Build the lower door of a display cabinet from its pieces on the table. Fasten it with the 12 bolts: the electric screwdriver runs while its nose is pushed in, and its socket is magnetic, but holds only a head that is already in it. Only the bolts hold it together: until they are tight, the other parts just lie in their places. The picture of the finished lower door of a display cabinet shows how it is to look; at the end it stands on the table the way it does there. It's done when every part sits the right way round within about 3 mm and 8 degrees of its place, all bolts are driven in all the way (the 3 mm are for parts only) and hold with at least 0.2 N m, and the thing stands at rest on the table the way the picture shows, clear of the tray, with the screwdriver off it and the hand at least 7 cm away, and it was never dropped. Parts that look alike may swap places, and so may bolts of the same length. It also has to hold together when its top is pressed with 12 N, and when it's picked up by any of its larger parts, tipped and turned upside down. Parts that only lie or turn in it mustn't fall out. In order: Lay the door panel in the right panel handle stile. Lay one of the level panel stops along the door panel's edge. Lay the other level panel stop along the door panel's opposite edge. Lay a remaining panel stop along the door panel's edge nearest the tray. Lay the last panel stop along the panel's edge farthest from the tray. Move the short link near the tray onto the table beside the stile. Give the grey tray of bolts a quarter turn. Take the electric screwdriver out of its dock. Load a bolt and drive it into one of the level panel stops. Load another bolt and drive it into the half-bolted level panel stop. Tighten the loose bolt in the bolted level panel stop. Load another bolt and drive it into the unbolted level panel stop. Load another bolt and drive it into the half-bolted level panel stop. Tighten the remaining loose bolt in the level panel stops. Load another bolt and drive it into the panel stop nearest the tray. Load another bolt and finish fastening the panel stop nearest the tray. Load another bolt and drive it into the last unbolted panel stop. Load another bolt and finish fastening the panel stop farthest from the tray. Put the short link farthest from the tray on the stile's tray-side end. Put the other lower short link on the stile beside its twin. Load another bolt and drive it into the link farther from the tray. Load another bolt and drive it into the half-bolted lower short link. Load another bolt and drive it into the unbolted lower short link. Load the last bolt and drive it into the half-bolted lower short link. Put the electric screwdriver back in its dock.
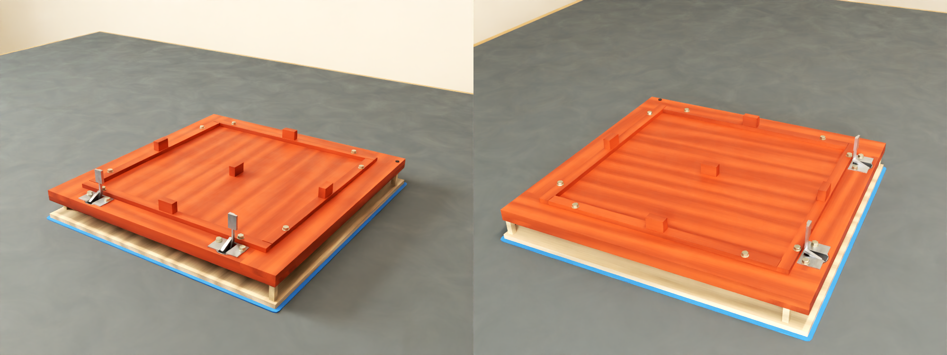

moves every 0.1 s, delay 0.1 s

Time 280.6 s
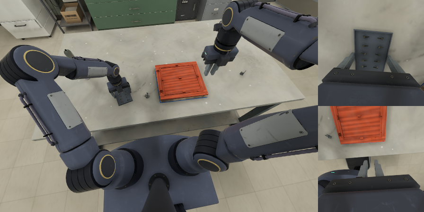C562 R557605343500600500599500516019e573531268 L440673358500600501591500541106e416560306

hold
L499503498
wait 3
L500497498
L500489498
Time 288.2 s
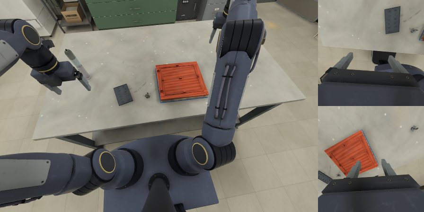C562 R578606396500600500597500477062e553552321 L413605319500600500599500516107e418532244

B506540545
B507550556
B507557563
B506559565
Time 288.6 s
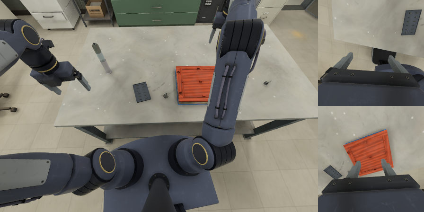C563 R578606395501600500597499478062e552552321 L413606319500600500599500516107e418532242

B506555561
R502499498 B506546552
B504534539
B503521524
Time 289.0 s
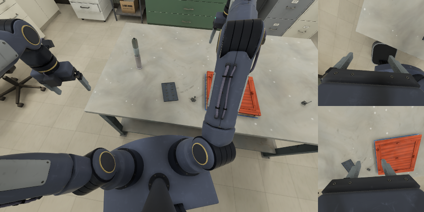C563 R579605395501600500597499478062e556552321 L414606319501600500599499516107e421532243

B502510511
B506510513
B512521528
L495502501500500500500 B519535543
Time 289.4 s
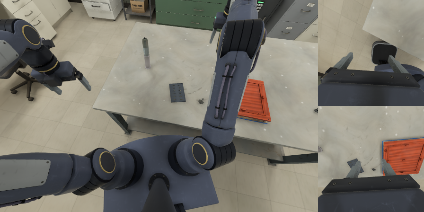C562 R578606396500600500597500477062e551552322 L413605320500600500599500516107e416532243

L494502500 B524546555
B526550561
B526552565
B524547560
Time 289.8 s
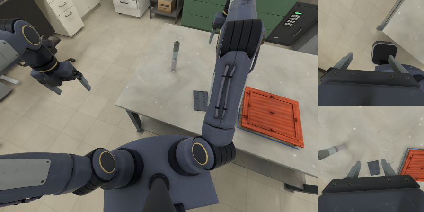C563 R579606395501600500597499478062e558552319 L414606319500600500599500516107e422532243

B521541553
B517532541
B511521526
hold
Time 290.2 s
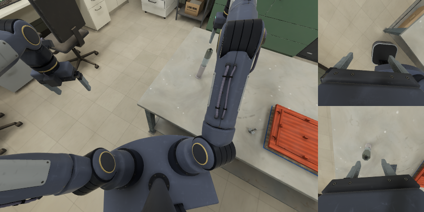C563 R579605395501600500597499478062e554552321 L414606319500600500599499516107e420532242

hold
hold
hold
hold
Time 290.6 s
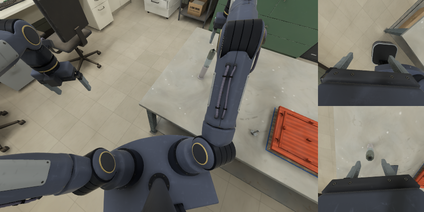C563 R579606396501600500597499478062e553552322 L413606320500600500599500516107e418532243

hold
hold
hold
hold
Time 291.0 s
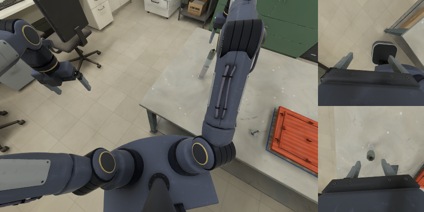C563 R579606396501600500597499478062e553552322 L413606320500600500599500516107e418532243

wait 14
R500500499
R499507498500504500500
R499516497500507500500
R499524497500507500500
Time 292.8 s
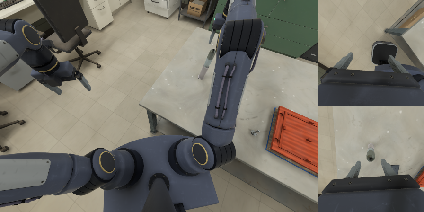C562 R579609395501600500596499472062e552551321 L413606320500600500599500516107e418532243

R499529497501506500500
R499531498
R500531498
R501530499500500500500
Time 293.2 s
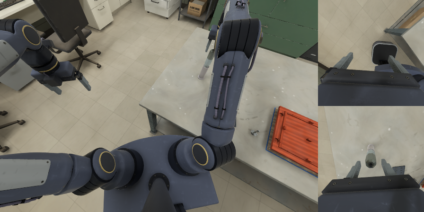C562 R578623395501600501595499467062e551552322 L413606320500600500599500516107e418532243

R501529499
R500523499
R500516499
R500508500
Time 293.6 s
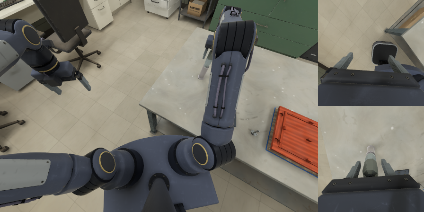C563 R578634395501600500594499467062e550554324 L413606320500600500599500516107e418532243

R500502499
hold
R500499499500500500460
R500499499500500500460
R500499499500500500460
hold
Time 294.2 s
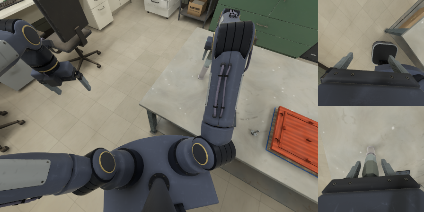C563 R578634395501600500594499467062e550554324 L413606320500600500599500516107e418532243

hold
R500499499500500500460
R500499499500500500460
hold
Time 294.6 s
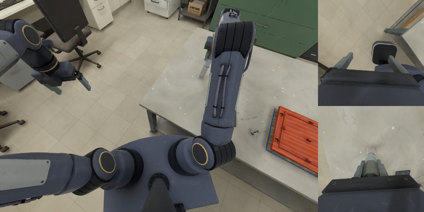C563 R578634395501600500594499467034e550554324 L413606320500600500599500516107e418532243

hold
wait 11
R501493499
R501483499
R500469499
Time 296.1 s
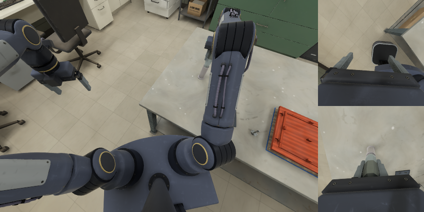C563 R579631395501600500594499467034e551554323 L413606319500600500599500516107e418532242

R499460499
R499455500e500495496
R499456500
R499459500
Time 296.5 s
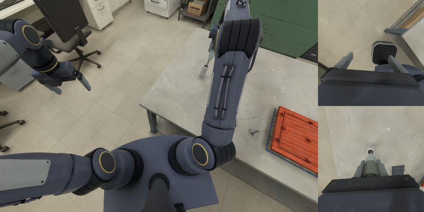C563 R578614395501600500595499467034e551551321 L413606319500600500599500516107e418532243

R500460499
R501468499
R500477499
R500486499
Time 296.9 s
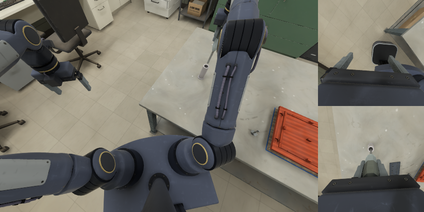C563 R578600395501600500595499467034e553551321 L413606319500600500599500516107e418532243

hold
hold
hold
hold
hold
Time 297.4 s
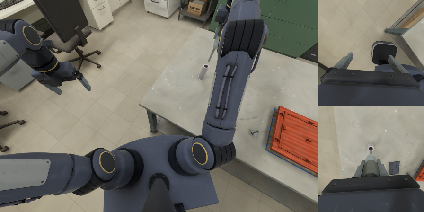C563 R578599395501600500595499467034e553552321 L413606319500600500599500516107e418532243

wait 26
R500495498 L502501501500498500494
R500485497 L507505507500493500500
R498479493 L512511514500488500481
R492484480501499500500 L518517522500482500500
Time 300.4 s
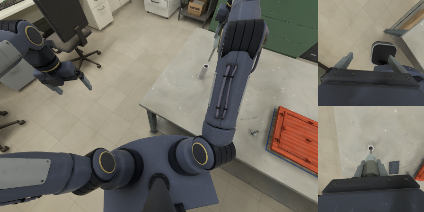C563 R578595394501600500595499467034e554551321 L416609323500600500597500526089e417532246

R486492466501498500500 L523520527500477500487
R483498455500498500500e488466453 L525521529501475500500
R482502451499497500500 L526523531501474500487
R481504451499497500500 L526523531501474500500
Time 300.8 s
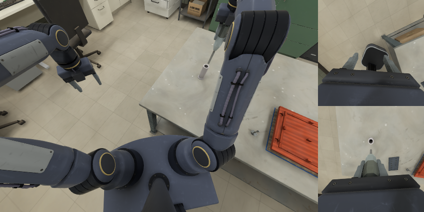C563 R572594379501600501595499470034e550536301 L426617334500600500584500555069e414535263

R481505451500497500500 L527523531501474500487
R481505449500497500500 L527524531500474500500
R481504451499498501500 L526523531501474500487
R482505455499498501500 L526523531501474500500
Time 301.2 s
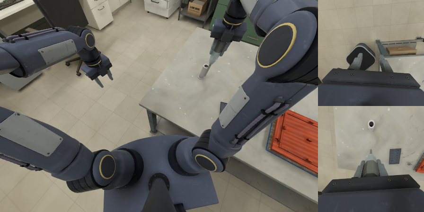C562 R563597356501600501597499475034e559529277 L438628350499600500552501585038e417540281

R484504460499498500500 L526523531501474500486
R488502470499498500500 L525523531501475500500
R492500481 L524522531501475500489
R496498491500500500500 L523521529501476500500
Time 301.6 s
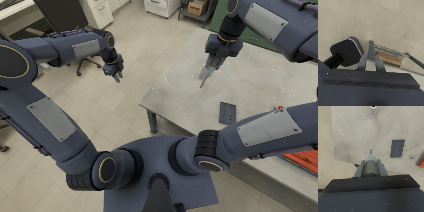C562 R557599343501600500597499478034e574531267 L450639364499600499516501599013e425548297

L520518524501479500496
R499498498 L515513518501485500500
L509508511501490500500
L504503505
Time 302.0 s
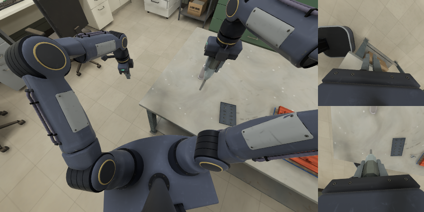C563 R557599342501600500597499477034e575532266 L456645372499600500493500600009e432553305

hold
L499499499500500500500
hold
R500498499
L500499499
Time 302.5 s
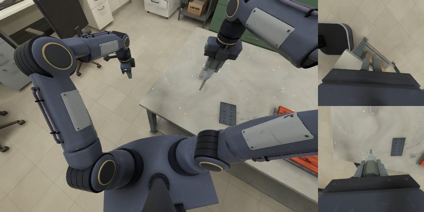C563 R557599342501600501597499477034e575532266 L457646373499600500490500600009e433553306

hold
B497495497
B490485490
B482474481
B474464474
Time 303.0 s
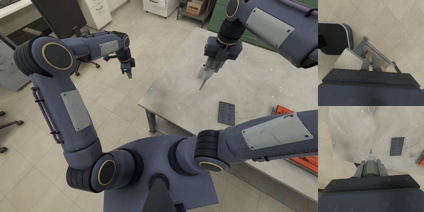C563 R557599342501600500597499477034e579532264 L457646373499600499490500600009e436553305

B468456468
B465452465
B466452464
B467453465
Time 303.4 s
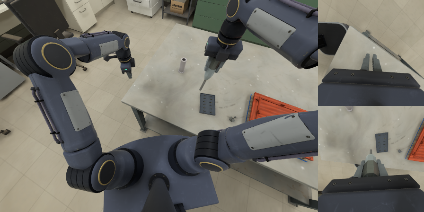C563 R557599342501600501597500477034e579532263 L457645373499600500490500600009e437553305

L500499499 B472460471
B477468476
B483477483
B492489492
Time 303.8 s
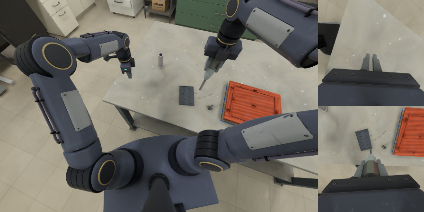C562 R557599342501600501597500477034e575531266 L456645373498600500490500600009e433554306

B496492495
B494484490
B488471482
B483460474
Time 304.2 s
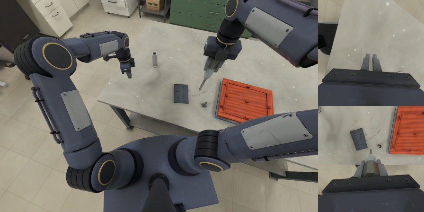C563 R558599342502600500597499477034e577531266 L457646373499600499490500600009e434553305

B479452469
B477448467
B477447466
B477447466
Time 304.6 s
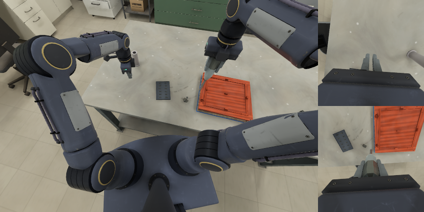C563 R557599342501600501597499477034e576532266 L457646373499600500490500600009e433553306

B480454470
B484462476
B489474483
B494487491
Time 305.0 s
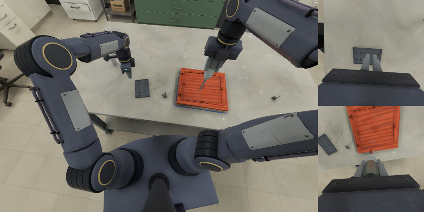C562 R557599342500600501597500477034e575531266 L456645373498600500490500600009e433553306

hold
hold
hold
hold
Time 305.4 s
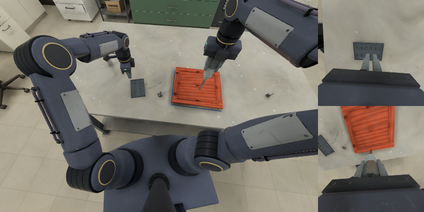C563 R557599342501600501597499477034e575531266 L457646373499600500490500600009e433553306

hold
hold
hold
hold
hold
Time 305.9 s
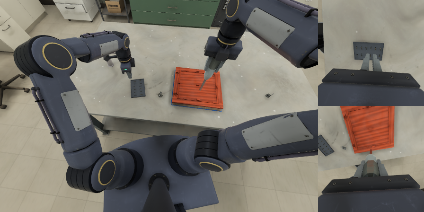C563 R557599342501600501597499477034e575531266 L457646373499600500490500600009e433553306

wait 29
R499498499
R494498504500499500500 L499507499
R488498512500497500500 L499517499
R481497521500494500500 L498528499
R475496528500493500500 L498535499
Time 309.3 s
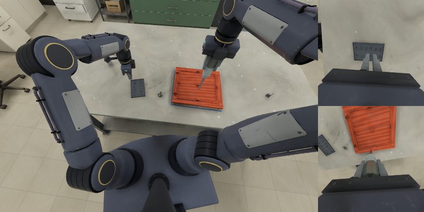C562 R554599346500600500598500481034e565529271 L457651373499600500490500600009e433556308

R471497531501492500500 L497533499
R470497533501491500500 L498529499
R470497533501491500500 L500522499
R470497534500492500500 L501517499
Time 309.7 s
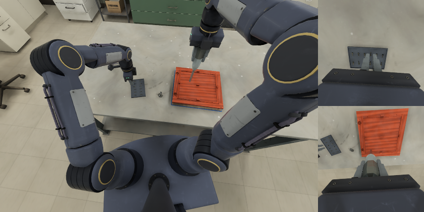C563 R540598362500600501600500495034e548530284 L456666373499600499490500600009e434561313

R470497533500492500500 L500509499
R470497533501491500500
R473497531501491500500
R476497528501493500500
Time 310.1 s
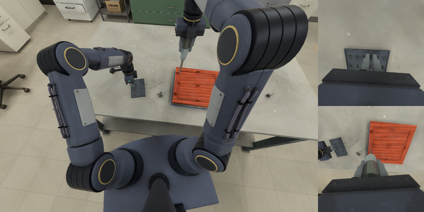C563 R529598375501600500600499506034e536536299 L456668373499600500490500600009e434562313

R481498521501495500500
R487498514501496500500
R493497507
hold
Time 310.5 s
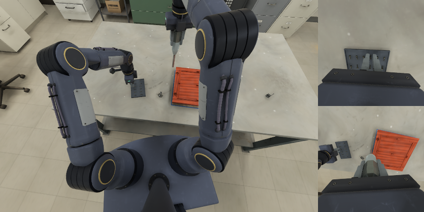C563 R521598384501600501599499514034e532541306 L456668373499600500490500600009e434562313

L500500499
hold
hold
L500499499
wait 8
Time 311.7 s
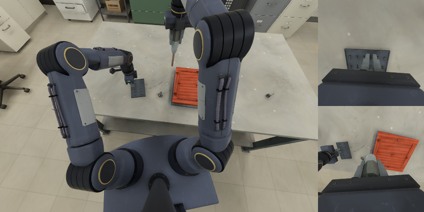C563 R521597384501600501599499513034e532541306 L456668373499600500490500600009e434562313

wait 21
L500501499
L499506499500502500500
L499510499500503500500
L500510500
L500507499
